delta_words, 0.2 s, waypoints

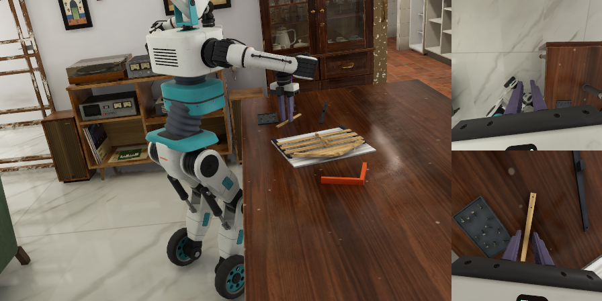R 201 646 1915, 0 100 0, 74 0 -68, 31. L -116 398 2279, 0 100 0, 99 0 11, 20. Base. Camera 663, -5 37 93, 99 13 0

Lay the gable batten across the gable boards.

R down 1 B500500500
